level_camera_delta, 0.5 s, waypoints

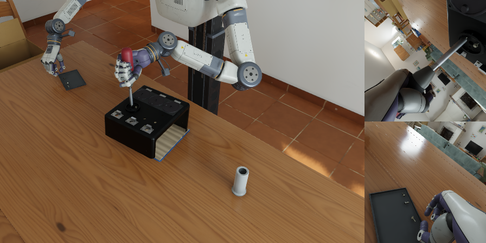R -590 825 1272, 15 98 -10, -34 -4 -94, 3, tips 18 34 106, 18 60 108, 6 43 74, -10 40 66, -21 39 59. L -196 574 839, -21 6 -98, 96 -19 -22, 0, tips 36 -60 104, 19 -34 73, 6 -35 74, -9 -28 70, -21 -27 69. Base. Camera 1611, 0 66 75, 100 0 0

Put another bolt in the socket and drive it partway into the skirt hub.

R500500500500500500501t500500500i500500500m500500500r500500499l500500500 L498502500500500499500t498489493i502491484m501492477r499486479l498486479 B500500500
